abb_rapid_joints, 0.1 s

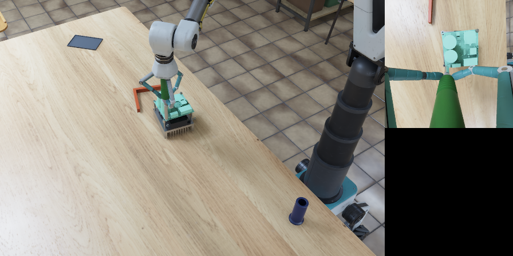R joints 67 51 -80 92 75 -85 -97, 592 -344 170, -4 -4 -100, -74 68 0, 21, tips 0 -19 165, 13 6 165, -17 7 166. Torso joints 487. Base. Camera 1096 591 1141, -38 -58 -72, -84 54 1
MoveAbsJ [67.2,51.2,-80.2,92.1,74.7,-85.1,-96.6], vmax, fine, tool0;
g_MoveTo 21.1;
Set_thumb [0.0,-18.6,165.3];
Set_index [12.7,5.8,164.9];
Set_middle [-16.8,7.3,166.2];
Set_torso [487.1];
Set_base [0.0,0.0,0.0];

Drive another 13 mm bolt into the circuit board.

MoveAbsJ [67.4,51.2,-80.3,92.0,74.9,-85.7,-96.6], vmax, fine, tool0;
g_MoveTo 6.3;
Set_thumb [0.0,-1.6,156.1];
Set_index [-2.3,-3.2,151.9];
Set_middle [5.3,-6.7,150.2];
Set_base [0.0,-0.2,0.0];
